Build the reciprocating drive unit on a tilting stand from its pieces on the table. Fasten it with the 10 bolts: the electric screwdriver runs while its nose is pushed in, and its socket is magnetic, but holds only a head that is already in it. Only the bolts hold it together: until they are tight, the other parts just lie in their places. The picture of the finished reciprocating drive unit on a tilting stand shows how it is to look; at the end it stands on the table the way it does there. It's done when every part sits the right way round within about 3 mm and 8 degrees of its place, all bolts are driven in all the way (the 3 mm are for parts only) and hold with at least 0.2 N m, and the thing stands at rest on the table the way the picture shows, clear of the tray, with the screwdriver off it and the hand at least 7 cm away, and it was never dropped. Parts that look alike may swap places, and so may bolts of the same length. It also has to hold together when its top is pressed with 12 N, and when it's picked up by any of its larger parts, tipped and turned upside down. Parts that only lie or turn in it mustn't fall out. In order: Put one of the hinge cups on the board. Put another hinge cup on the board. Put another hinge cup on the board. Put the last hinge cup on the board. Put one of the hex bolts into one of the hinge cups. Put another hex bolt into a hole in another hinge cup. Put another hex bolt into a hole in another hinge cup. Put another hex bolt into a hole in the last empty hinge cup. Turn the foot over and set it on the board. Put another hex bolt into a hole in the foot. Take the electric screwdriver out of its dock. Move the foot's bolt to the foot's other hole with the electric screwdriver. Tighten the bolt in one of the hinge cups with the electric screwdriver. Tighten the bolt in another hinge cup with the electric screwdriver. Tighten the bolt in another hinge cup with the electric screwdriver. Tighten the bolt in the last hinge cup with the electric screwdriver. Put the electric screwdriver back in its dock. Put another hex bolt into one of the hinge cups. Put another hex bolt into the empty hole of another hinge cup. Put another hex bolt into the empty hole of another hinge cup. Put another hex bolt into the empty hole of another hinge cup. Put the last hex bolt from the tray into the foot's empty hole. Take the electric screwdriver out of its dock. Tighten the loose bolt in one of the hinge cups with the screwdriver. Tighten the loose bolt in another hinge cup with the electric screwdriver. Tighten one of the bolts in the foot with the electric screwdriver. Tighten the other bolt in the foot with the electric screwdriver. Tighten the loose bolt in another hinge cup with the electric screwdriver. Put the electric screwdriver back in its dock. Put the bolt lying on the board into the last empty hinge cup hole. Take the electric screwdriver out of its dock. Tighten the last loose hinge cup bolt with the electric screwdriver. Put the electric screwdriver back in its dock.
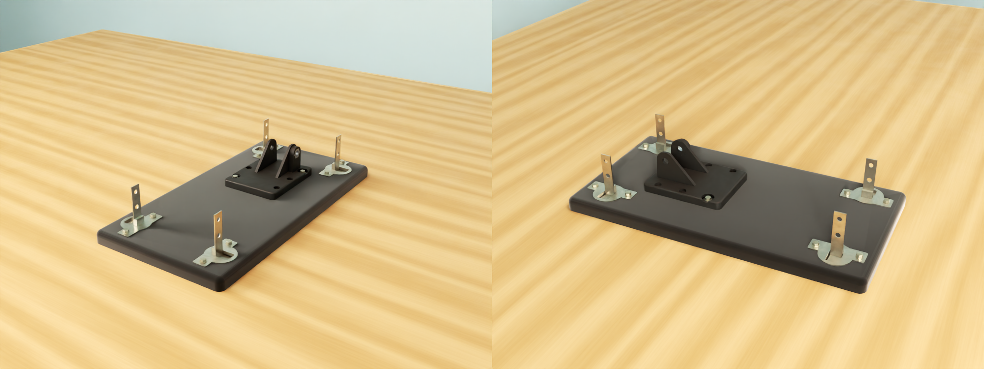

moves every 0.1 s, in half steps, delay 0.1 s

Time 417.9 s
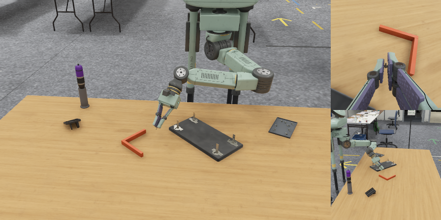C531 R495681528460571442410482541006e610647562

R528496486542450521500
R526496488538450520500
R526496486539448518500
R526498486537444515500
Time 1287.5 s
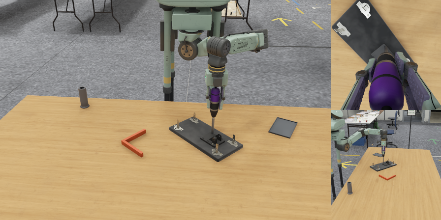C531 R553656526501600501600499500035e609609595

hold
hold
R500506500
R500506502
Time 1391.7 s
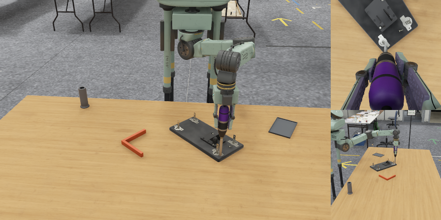C531 R556656489501600501600499499035e588611572

R503498495
R503498495
hold
R504496501
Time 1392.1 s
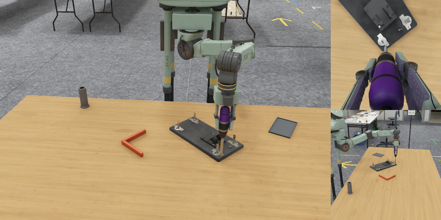C531 R556656488501600501600499499035e588612571

hold
R503496503
hold
R504498501
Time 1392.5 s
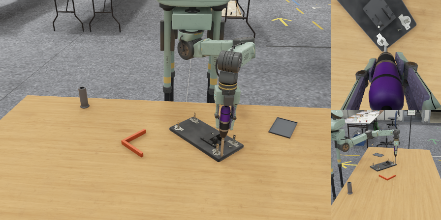C531 R557656489501600500600499499035e588612572

R504498501
R503498503
R503496503
hold
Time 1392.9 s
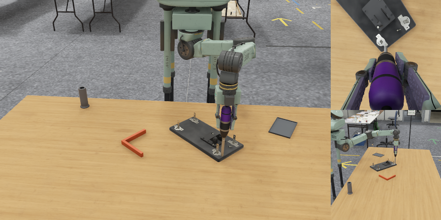C531 R557656489501600500600499499035e589612572

R502496499
hold
hold
R500498500
hold
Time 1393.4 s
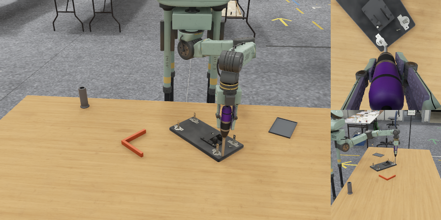C531 R558656489501600501600499499035e588612572

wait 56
R500496500
R500492500
R500486500
R500480502
R501482504498500501500
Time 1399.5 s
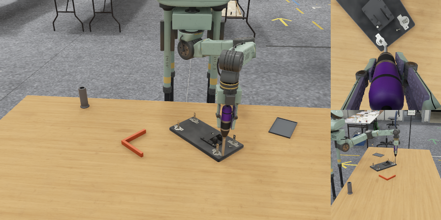C531 R558654489501600501600499499035e588611572

R502486509493500504500
R508494516488500507500e539498534
R513500524485500509500
R514502528483498510500
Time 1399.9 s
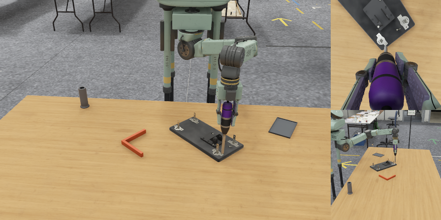C531 R559653492497600493600503499035e595611578

R511500530483500510500
R513500530483500510500
R514500528483500510500
R516502527483500510500
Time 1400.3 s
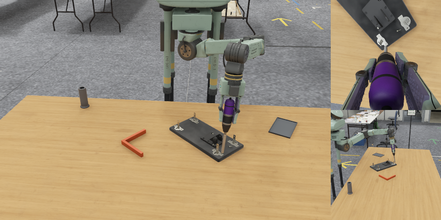C531 R561654497491598482600509499035e607614589

R514502528483500510500e544518556
R514502526484500508500
R511498523486500507500
R506500516492500506500
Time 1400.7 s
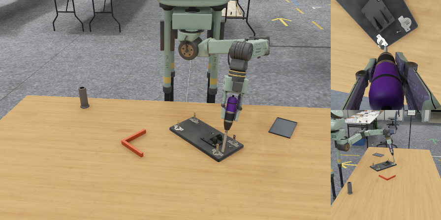C531 R565655503484594469599516497035e615619600

R504498507
hold
hold
hold
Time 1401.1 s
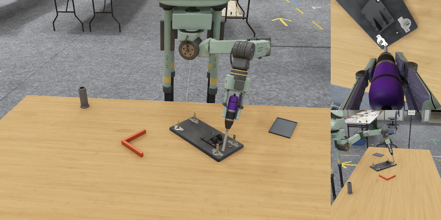C531 R565655504483593468598517497035e616620601

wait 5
R500496500498500500500
hold
hold
hold
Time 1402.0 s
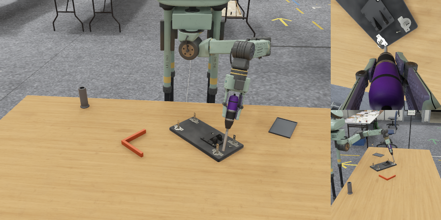C531 R565655504483593467599517497035e616620602

hold
R500498502
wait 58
R499500504
R499502506
R498504508
R499504506
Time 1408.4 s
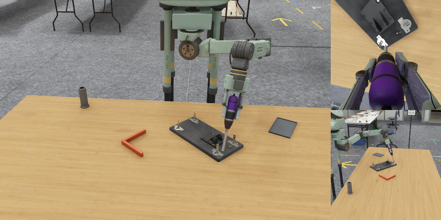C531 R565655505483593467599517497035e616620602

R499506504
R498506501
hold
R500502500
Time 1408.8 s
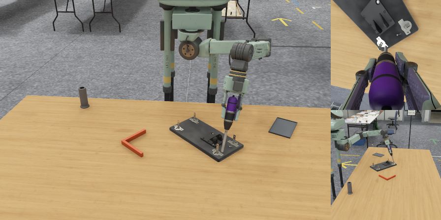C531 R564657505483593467599517497035e616621603

R500500500
hold
R498498500
hold
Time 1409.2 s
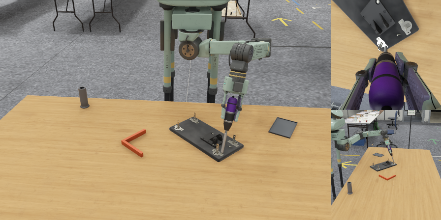C531 R564657505483593467599517497035e616621602

R500498500
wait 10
R500500500
hold
R500500500
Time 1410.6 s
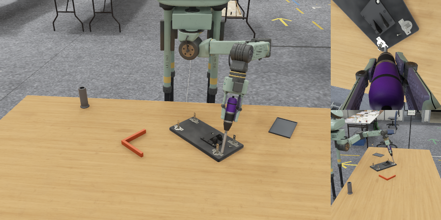C531 R564658505483593467599517497035e616622602

R500500500
hold
hold
R500500500
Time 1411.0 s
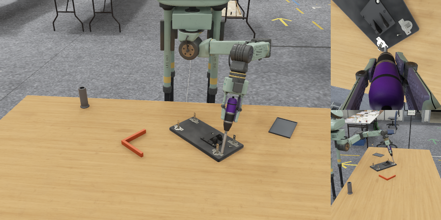C531 R564658505483593467598517497035e616622602

hold
R500502500
hold
hold
hold
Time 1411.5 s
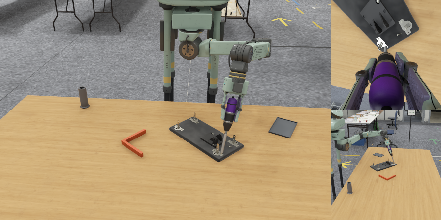C531 R564658505483593467598517497035e617622602

hold
hold
hold
hold
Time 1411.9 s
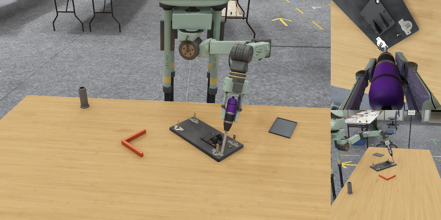C531 R564658505483593467598517497035e617622602

hold
hold
hold
hold
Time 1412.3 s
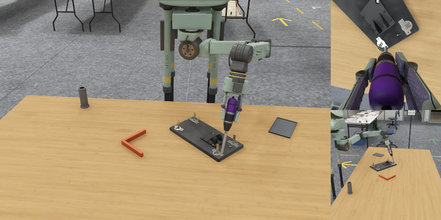C531 R564658505483593467598517497035e616622602

hold
hold
hold
hold
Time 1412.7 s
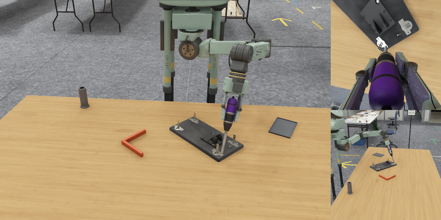C531 R564658505483593467598517497035e616622602

hold
hold
hold
hold
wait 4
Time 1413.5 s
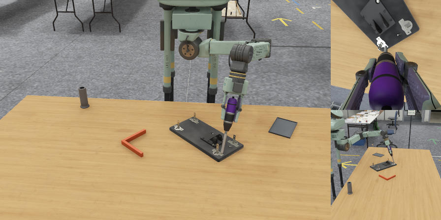C531 R564658505483593467598517497035e617622602

hold
hold
hold
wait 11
R498502500503492503500
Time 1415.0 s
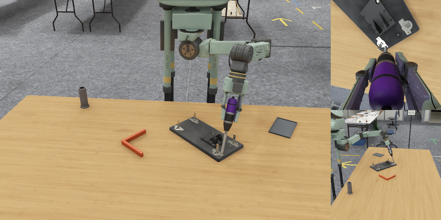C531 R564658505483593467598517497035e617622602

R498502500506480508500e496490499
R498502500508470510500
R500502500507468512500
R500500500507468512500
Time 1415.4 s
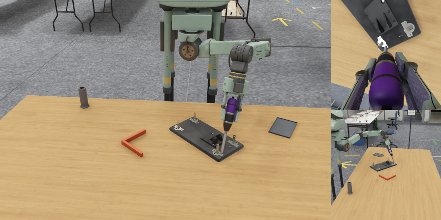C531 R564658505483593467596523515035e616621603

R500502500507468512500
R500502500508470510500
R498502500508468510500
R498502500507468512500e499490498
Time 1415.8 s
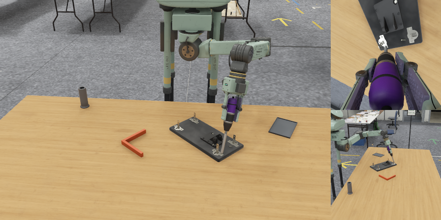C531 R564658505483593467588529538035e616620603

R500500500507470512500
R500500500505488505500
R500502500499512496500
R498502500496528491500
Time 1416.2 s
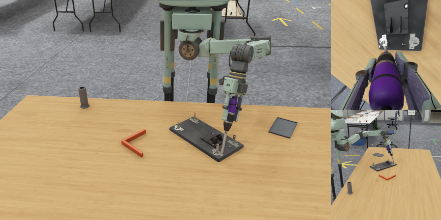C531 R564658505483593467583531546035e616619603

R498502500495532488500
R499500498495532488500
R499500498495532488500e499500498
R500500498497532489500
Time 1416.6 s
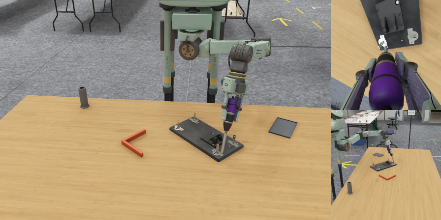C531 R564658505483593467592527528035e616621602

R500500500495532488500
R500500500495532488500
R500500502495532488500
R500500500495532488500e500502500
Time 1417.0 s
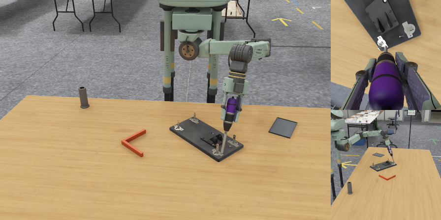C531 R564658504483593467598519505035e616622602

R500500500495532488500
R502500500496532491500
R502500500497532489500
R500500500495530488500e500498500
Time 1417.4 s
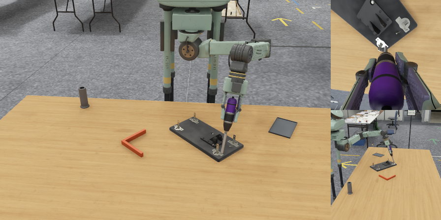C531 R564658505483593467598512481035e616623602

R498500500495530488500
R500500500495532488500
R502500500495532488500
R500500500495532488500
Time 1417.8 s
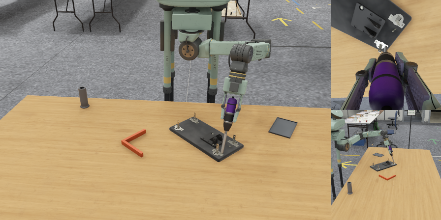C531 R564658505483593467590501457035e616623602

R500500500495530488500e500498500
R500500500498514493500
R500500500503490503500
R500500500506472510500
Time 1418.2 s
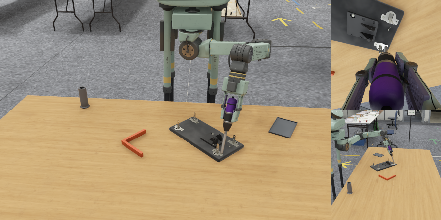C531 R564658505483593467586497449035e617623602

R500500500507468512500
R500500500507468512500
R500500500507468512500e498492500
R498500500506468510500
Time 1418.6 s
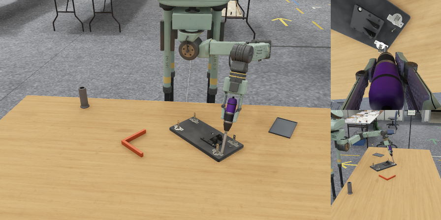C531 R564658505483593467594506467035e616623602

R498500500506468510500
R500500500508468510500
R502502500507468512500
R500502500504478509500
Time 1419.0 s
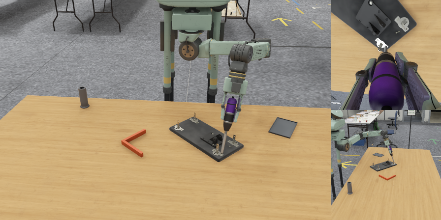C531 R564658505483593467599515492035e616622602

R500502500503490503500
R500502500502498500500
R500502500
hold
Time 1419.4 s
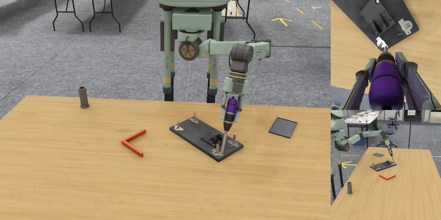C531 R564658505483593467598517497035e617622603

hold
hold
hold
hold
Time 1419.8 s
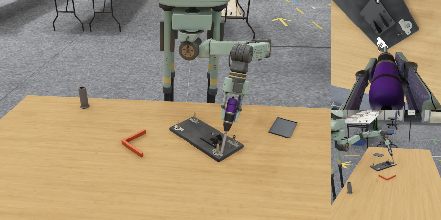C531 R564658505483593467598517497035e616622603

hold
hold
hold
hold
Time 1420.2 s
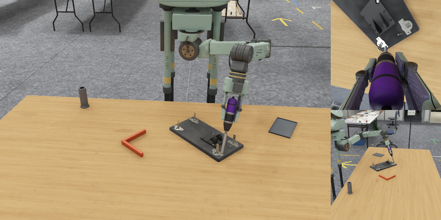C531 R564658505483593467598517497035e616622603

hold
hold
hold
hold
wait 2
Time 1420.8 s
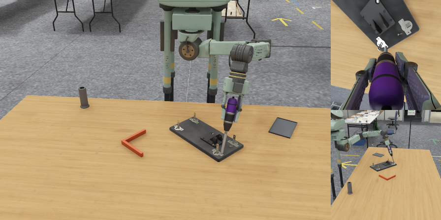C531 R564658505483593467598517497035e616622603

hold
hold
hold
hold
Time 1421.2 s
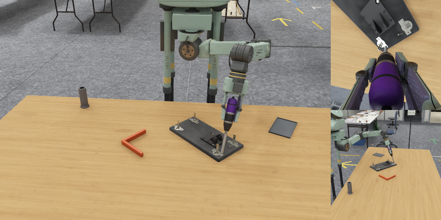C531 R564658505483593467598517497035e616622603

hold
hold
hold
hold
hold
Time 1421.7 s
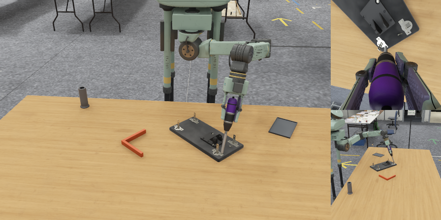C531 R564658505483593467598517497035e616622603

hold
hold
hold
hold
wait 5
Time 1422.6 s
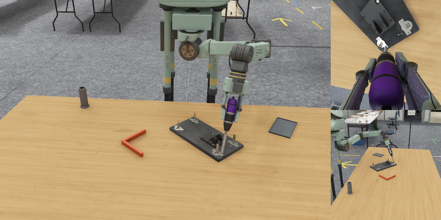C531 R564658505483593467598517497035e616622603

hold
hold
hold
hold
hold
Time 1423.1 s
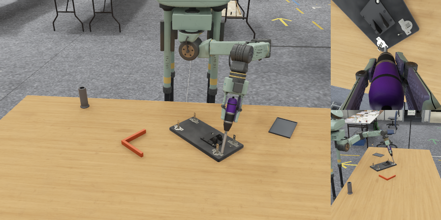C531 R564658505483593467598517497035e616622603

hold
hold
hold
hold
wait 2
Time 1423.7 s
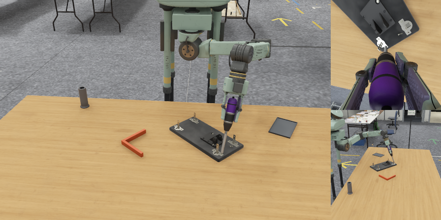C531 R564658505483593467598517497035e616622603

hold
hold
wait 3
R497500495504500499500
R494496492507500496500e488482481
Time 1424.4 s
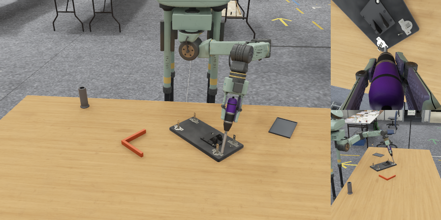C531 R564658504483593468598517497035e616622602

R493496488507500496500
R493496488507500496500
R494498490507500496500
R494498490509500496500
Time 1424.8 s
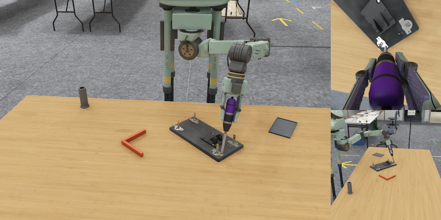C531 R563657502486595472599514498035e613619597

R494498490509500496500
R494498490509500496500
hold
R499500498
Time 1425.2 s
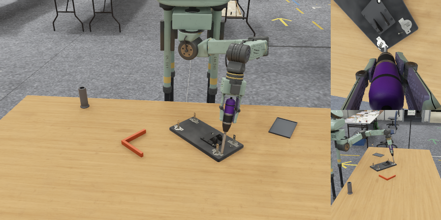C531 R562656501489597477599511499035e610616593

hold
hold
hold
hold
